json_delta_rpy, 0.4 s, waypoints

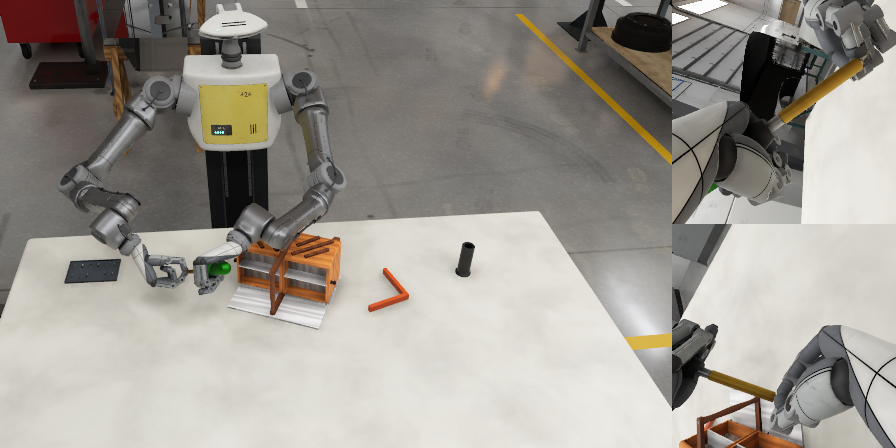R 722 -151 158, -6 98 -17, 63 -9 -77, 0, tips 19 45 123, 20 56 123, 7 47 75, -11 44 67. L 851 -95 181, 67 -14 -73, -21 91 -37, 0, tips 22 -64 115, 22 -41 73, 6 -40 73, -10 -36 67. Base. Camera 2077 -5 1333, -78 15 -60, 15 99 5

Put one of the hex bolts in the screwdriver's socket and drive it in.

{"right": {"position": {"x": -2.2, "y": 1.7, "z": 0.5}, "rotation": {"roll": -1.9, "pitch": -0.9, "yaw": -1.6}, "thumb": {"thumb_x": 0.1, "thumb_y": 2.3, "thumb_z": -1.4}, "index": {"index_x": 0.6, "index_y": -2.5, "index_z": -1.0}, "middle": {"middle_x": -0.1, "middle_y": 0.1, "middle_z": 0.2}, "ring": {"ring_x": 0.0, "ring_y": 0.0, "ring_z": 0.1}}, "left": {"position": {"x": -0.6, "y": 0.3, "z": 1.4}, "rotation": {"roll": 0.1, "pitch": 0.0, "yaw": 0.3}, "thumb": {"thumb_x": 2.1, "thumb_y": -7.6, "thumb_z": -5.8}, "index": {"index_x": 0.4, "index_y": -7.9, "index_z": -13.0}, "middle": {"middle_x": 0.8, "middle_y": -8.9, "middle_z": -12.0}, "ring": {"ring_x": -0.7, "ring_y": -11.0, "ring_z": -9.0}}, "base": {"forward": 0.0, "left": -0.1, "turn_left": 0.0}}
